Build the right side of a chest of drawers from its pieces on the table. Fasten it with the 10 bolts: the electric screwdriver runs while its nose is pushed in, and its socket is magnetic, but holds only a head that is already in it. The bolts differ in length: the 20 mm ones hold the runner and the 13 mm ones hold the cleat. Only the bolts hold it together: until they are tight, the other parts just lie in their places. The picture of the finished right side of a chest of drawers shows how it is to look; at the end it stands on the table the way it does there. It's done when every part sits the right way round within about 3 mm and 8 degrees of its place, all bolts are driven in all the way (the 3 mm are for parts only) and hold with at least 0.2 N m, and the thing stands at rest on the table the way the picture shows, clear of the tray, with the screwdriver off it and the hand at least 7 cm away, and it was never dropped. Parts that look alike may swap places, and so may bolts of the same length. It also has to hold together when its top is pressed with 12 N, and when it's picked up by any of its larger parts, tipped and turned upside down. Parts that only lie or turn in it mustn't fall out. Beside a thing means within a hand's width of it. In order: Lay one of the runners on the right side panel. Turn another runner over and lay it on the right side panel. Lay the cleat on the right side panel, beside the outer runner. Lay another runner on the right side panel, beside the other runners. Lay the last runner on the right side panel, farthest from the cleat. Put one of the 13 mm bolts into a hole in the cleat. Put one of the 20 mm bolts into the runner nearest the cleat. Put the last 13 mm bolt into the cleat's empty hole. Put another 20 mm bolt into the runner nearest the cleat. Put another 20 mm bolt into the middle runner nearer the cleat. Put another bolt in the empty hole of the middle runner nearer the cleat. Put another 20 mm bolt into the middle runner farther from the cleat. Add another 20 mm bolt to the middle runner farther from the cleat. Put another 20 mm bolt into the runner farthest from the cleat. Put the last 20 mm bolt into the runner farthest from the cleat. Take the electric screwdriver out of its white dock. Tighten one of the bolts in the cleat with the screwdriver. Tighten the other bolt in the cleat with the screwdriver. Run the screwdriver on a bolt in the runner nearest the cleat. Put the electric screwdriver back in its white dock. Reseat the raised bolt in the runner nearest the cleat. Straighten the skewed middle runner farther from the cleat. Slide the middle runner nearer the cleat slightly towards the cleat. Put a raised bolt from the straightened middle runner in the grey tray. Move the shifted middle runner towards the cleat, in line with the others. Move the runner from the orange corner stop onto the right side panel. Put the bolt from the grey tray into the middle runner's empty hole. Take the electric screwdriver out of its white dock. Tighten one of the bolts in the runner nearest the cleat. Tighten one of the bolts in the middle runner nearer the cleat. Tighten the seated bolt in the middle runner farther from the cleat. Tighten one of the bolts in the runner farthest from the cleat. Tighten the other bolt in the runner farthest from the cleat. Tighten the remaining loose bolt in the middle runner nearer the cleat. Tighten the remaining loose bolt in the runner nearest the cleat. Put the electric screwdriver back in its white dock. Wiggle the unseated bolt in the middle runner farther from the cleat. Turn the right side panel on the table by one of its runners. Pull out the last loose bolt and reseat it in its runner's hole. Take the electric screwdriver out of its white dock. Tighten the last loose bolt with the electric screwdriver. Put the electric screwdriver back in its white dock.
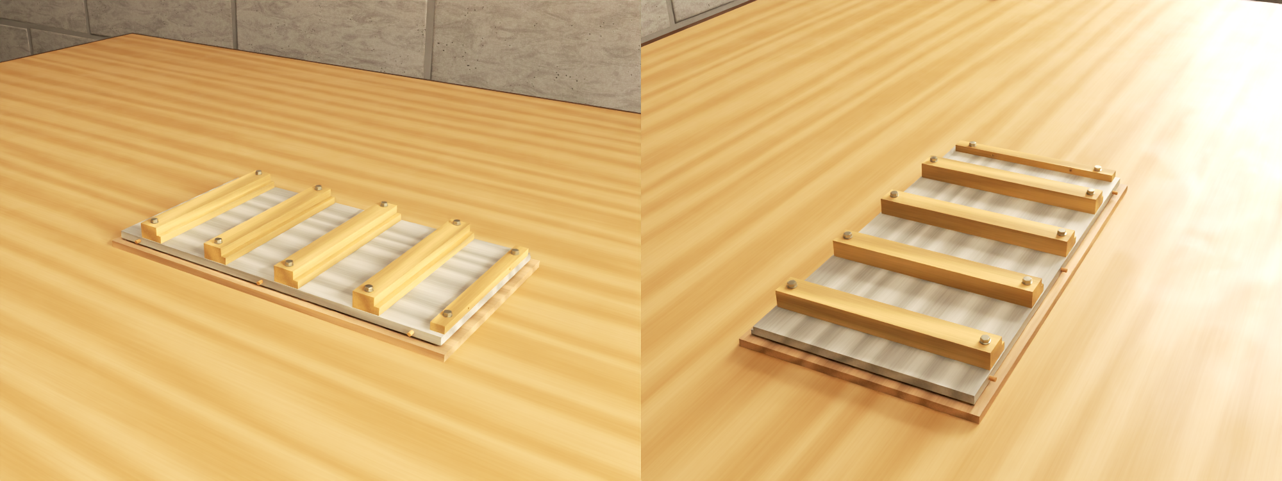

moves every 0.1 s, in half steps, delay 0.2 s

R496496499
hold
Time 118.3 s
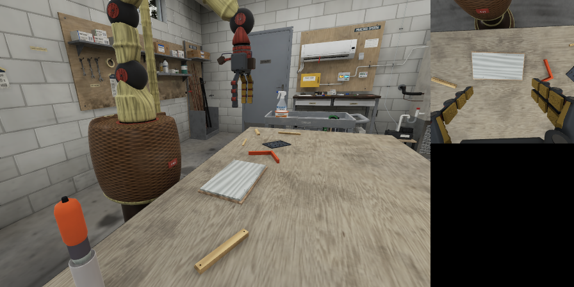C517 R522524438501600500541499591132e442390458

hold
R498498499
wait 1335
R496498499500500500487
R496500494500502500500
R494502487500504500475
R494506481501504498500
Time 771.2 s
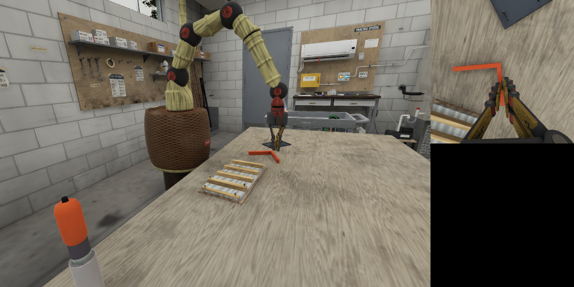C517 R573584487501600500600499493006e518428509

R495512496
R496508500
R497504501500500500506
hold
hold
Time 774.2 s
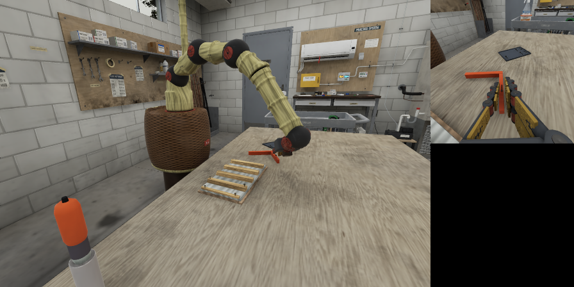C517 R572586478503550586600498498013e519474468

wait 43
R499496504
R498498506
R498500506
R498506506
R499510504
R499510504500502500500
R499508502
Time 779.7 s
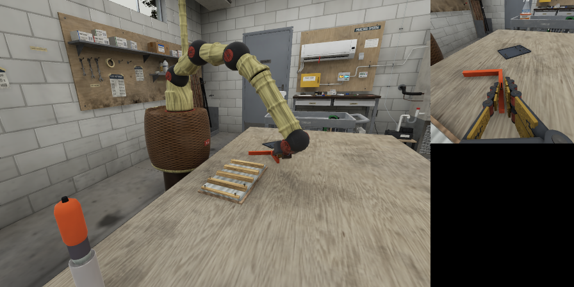C517 R572589479504550586600498497012e520476468

hold
hold
hold
hold
R499500502500500500497
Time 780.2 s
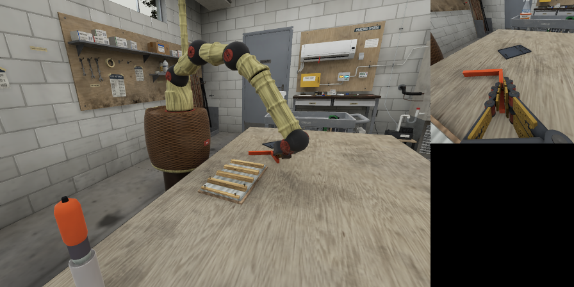C517 R572589479504550586600498497006e520476468

hold
hold
hold
hold
hold
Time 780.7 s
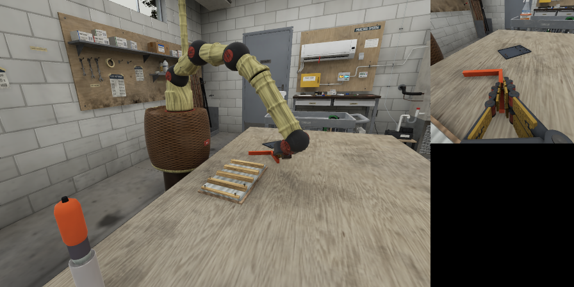C517 R572589479504550586600498497006e520477468

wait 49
R499496504
R499492504
R497484503497498501500
R492474499493498502500
R483468494483496500500
R470466489472492500500
R464464482462488498500
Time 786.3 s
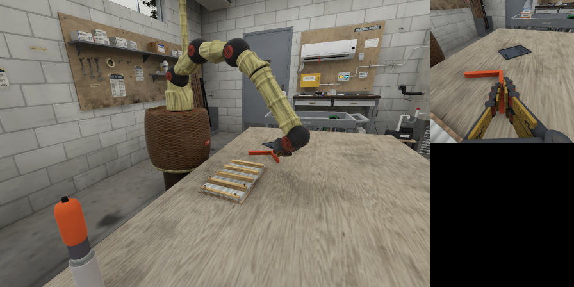C517 R572586479503553585600499498006e519473468

R456466475449486498500
R453470471441484497500
R451470471439480496500
R448474469443474493500
R440478466448464491500
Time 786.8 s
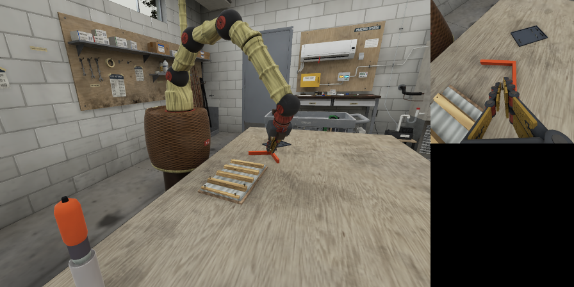C517 R561579473497583556600497510006e513445478

R433484464455452489500
R428488458464436488500
R423492454473424487500
R418494452478416485500
R415496453482414485500
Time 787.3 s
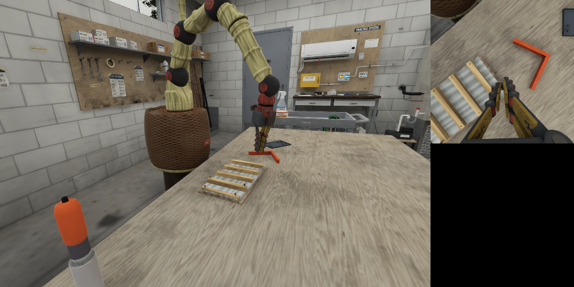C517 R544576463493598516586497551006e502424491

R417496453485416484500
R422498457489420483500
R429498462492432482500
R436498465494444481500
R437498468497452480500e435512492
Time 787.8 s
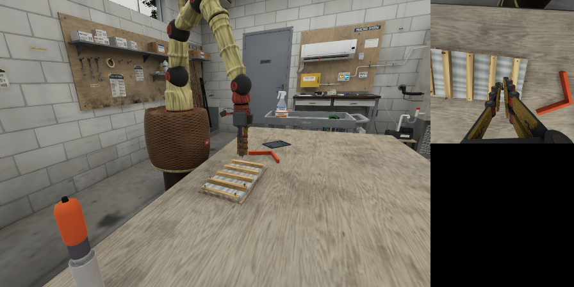C517 R523575450505600501528498596006e487417492

R435500469500460478500e424528503
R434502471500464477500e422540507
R437502468502468473500e430542497
R439508470504472472500
R448516474505480476500
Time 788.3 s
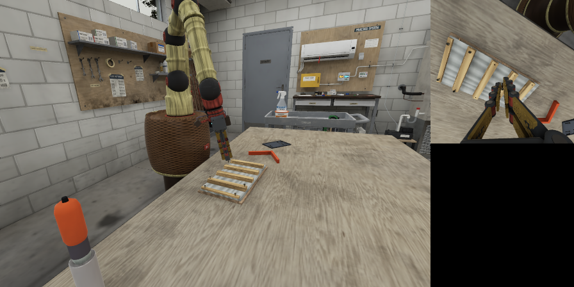C517 R506576441525597505489497599006e468421491

R465520480502486484500
R479524494501492492500
R491518501
R499508504500500500500
hold
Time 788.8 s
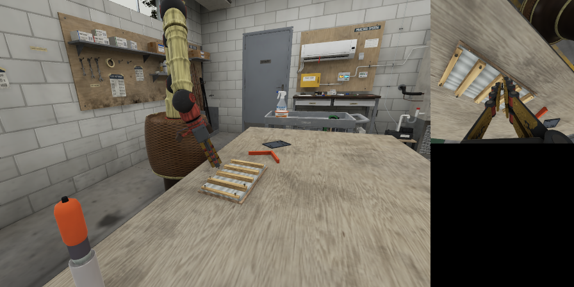C517 R496582435539591513474497597006e457430484

hold
hold
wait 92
R499498502
R499500502
R499504504
